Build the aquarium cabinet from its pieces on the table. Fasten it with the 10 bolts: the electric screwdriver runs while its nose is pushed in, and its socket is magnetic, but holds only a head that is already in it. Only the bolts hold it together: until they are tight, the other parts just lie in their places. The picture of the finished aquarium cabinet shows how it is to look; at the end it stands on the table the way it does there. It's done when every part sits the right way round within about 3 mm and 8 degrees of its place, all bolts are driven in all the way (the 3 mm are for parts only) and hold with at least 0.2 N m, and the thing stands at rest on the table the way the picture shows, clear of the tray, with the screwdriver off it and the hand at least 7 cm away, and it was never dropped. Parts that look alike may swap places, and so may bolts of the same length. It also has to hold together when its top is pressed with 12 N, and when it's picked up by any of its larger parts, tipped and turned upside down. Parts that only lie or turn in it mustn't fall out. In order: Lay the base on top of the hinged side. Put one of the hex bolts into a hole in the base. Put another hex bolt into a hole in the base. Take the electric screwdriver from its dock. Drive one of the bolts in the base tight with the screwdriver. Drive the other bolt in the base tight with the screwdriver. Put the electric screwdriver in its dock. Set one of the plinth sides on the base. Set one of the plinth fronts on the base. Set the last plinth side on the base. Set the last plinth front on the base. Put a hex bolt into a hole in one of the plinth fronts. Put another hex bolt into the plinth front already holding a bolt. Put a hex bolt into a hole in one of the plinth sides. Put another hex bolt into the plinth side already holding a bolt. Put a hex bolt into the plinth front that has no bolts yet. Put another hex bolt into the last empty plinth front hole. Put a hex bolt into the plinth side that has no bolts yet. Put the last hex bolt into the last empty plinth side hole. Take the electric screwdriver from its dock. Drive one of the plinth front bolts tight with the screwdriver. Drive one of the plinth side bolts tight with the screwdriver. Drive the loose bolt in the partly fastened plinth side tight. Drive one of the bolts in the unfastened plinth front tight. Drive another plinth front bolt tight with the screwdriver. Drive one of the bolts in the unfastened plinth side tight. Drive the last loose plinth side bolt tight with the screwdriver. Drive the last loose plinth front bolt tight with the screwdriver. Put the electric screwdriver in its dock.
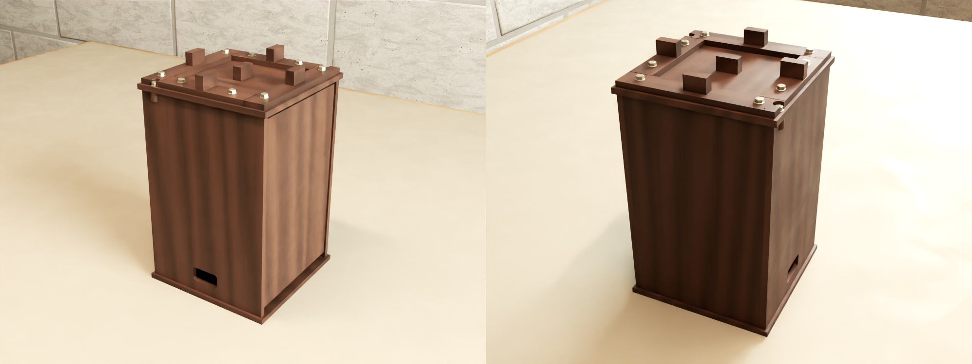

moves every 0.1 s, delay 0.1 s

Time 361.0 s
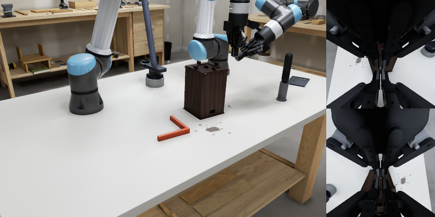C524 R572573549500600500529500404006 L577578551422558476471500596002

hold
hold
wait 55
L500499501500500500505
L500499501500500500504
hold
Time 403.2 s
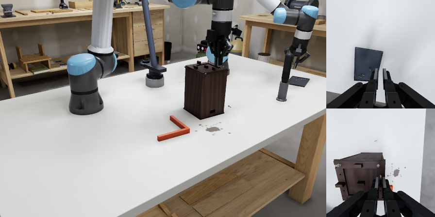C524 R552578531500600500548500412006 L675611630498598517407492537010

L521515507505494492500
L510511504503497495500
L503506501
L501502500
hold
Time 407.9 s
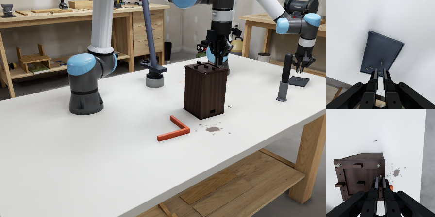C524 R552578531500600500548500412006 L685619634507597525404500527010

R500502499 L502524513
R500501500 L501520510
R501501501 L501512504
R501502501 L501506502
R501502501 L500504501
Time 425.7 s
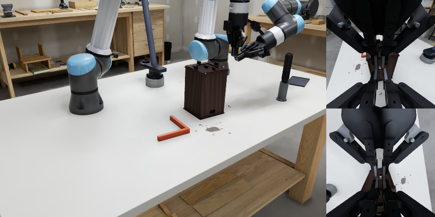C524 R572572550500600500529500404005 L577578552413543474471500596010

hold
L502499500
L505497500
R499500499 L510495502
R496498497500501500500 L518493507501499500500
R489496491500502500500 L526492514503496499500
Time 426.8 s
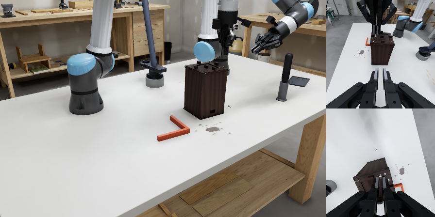C524 R557569538501600501519500402005 L600573565422553467455489588010

R463508471499507501500 L544508534513484493500
R470513477500506500500 L543511533514484494500
R480516484500504500500 L542514532514483494500
R489515491 L542516532513482493500
R495511497 L540516533513482493500
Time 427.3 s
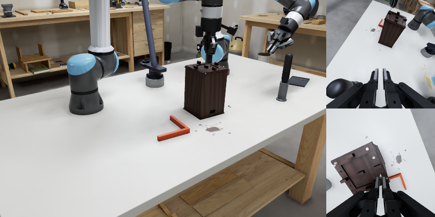C524 R541575526501600501509501400005 L623578583440569460428477566010

R498507499 L539516533513481494500
R500504500 L541516534512479494500
L543518533512479494500
R500500500 L543520533511479495500
L543522533511478495500
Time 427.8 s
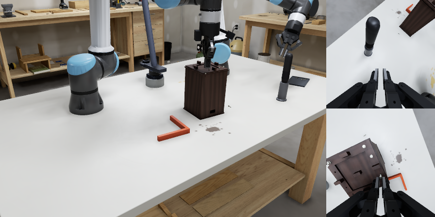C524 R540578526500600500509500400005 L646587601463583458408474530010

L543523533511477494500
L541522532510477494500
L542522534510476494500
L543522533510476494500
L543522532509475494500
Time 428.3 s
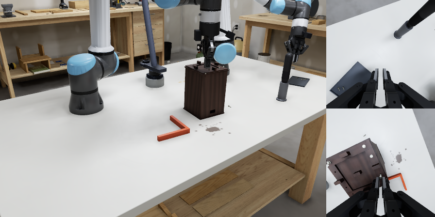C524 R540578526500600500509500400005 L669599618487592463403480485010

L543520534508473493500
L542518534508473493500
L542517532507474494500
L539517527506477494500
L531517520505482495500
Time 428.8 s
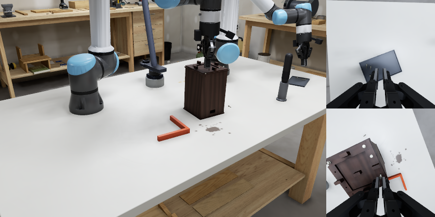C524 R540578526500600500509500400005 L692609636511596475420493440010

L521515512504487496500
L512511505502493497500
L505506501501497498500
hold
hold
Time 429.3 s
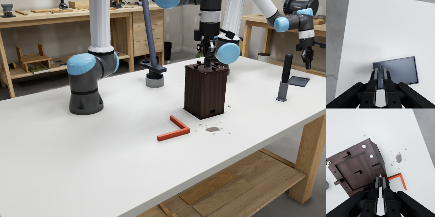C524 R540578526500600500509500400005 L700615640518597482430500428010

hold
hold
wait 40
R499501500 L500506499501500500500
L501515498502499501500
R499502500 L501523499502498502500
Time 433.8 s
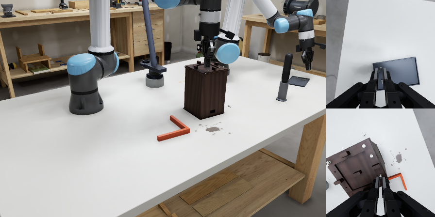C524 R540578526500600500509500400005 L700617640518597483431501428010

R499503501 L502529500503498502500
L501526501
R500502500 L500518501
R501502500 L500509500501500500500
L500506499
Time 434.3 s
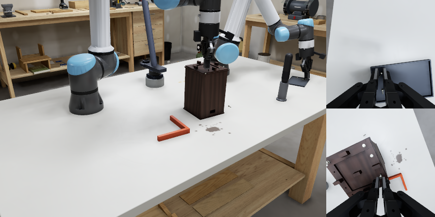C524 R540578526501600500509500400005 L700629640516598487432501427010

R502502500 L500503499
R502502501 L500502500500500500497
L500501500
R500500500
R499500500
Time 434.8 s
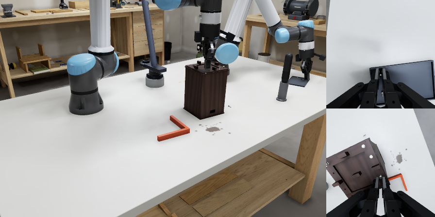C524 R541579526500600500509500400005 L700630639516598487432502427006

hold
hold
hold
hold
hold
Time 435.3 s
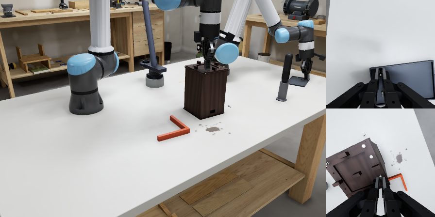C524 R540579526500600500509500400005 L700630640516598487432502427006

hold
hold
hold
hold
hold
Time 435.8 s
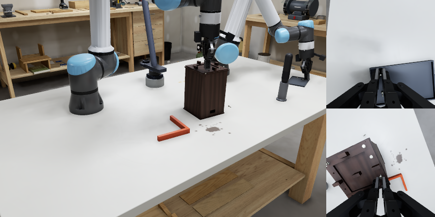C524 R540579526500600500509500400005 L700630640516598487432502427006

hold
hold
hold
hold
hold
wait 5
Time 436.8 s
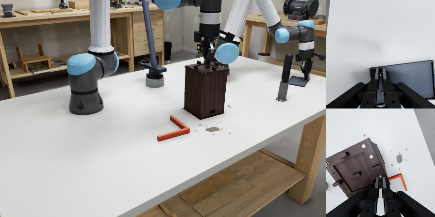C524 R540579526500600500509500400005 L700630640516598487432502427006

hold
hold
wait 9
R500501500 L500499500
R500502500 L500498500
R500503500 L500495499
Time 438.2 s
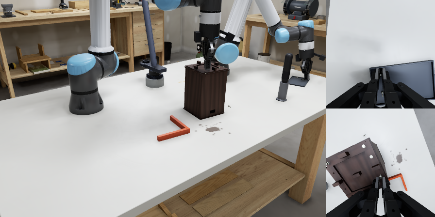C524 R540579526500600500509500400005 L700630640516598487432502427006

R500503500 L498493499
R500502500500501500505 L494493497
L488496492
L485499488
L484500487
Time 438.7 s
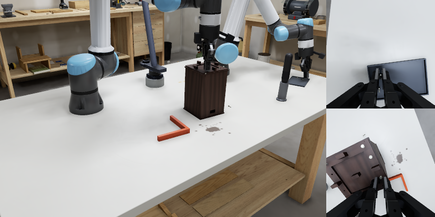C524 R540580526500600500508500400011 L697627638516598487432501427006

R500499500 L486502489
R500496499 L491504493
R500493499 L495506497
R500490500 L498506499
R500490501 L500505500
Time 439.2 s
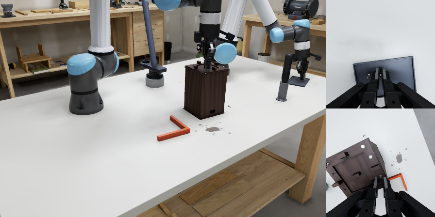C524 R540579526500600500508500400011 L691629633516598487432502427006

R500492501 L500502501
R500495500
hold
hold
R500500500
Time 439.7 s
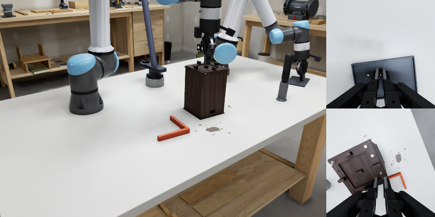C524 R540575526500600500508500400011 L691630633516598487432502427006

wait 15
L500500500500500500505
hold
hold
hold
hold
L500498499
